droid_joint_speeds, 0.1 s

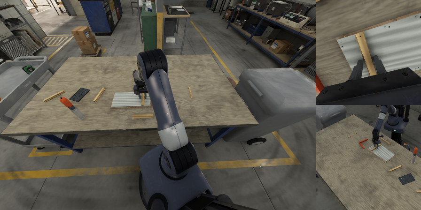R joints 1 52 73 0 54 -159, 590 -8 29, 1 0 -100, 37 93 0, 35. Torso joints 430. Base. Camera 9 122 688, 55 -25 -80, -42 -91 0

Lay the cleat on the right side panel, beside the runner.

[0.02, -0.15, -0.01, 0.00, 0.17, -0.02, 0.68, 0.000, 0.000, 0.000, 0.00]
